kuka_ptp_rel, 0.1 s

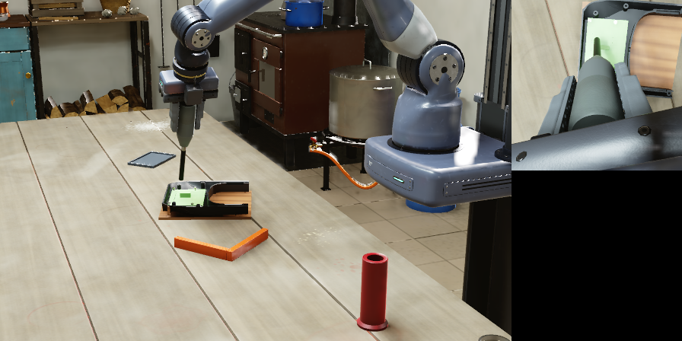R joints 5 43 76 -26 62 -82, 560 -127 197, -1 -38 -92, -100 1 1, 37. Torso joints 510. Base. Camera 999 1424 604, -34 -89 -30, -93 36 -1

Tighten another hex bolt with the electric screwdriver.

PTP_REL {A1 0.99, A2 0.20, A3 -0.45, A4 0.01, A5 -0.15, A6 -1.01}
GRIP(27.3)
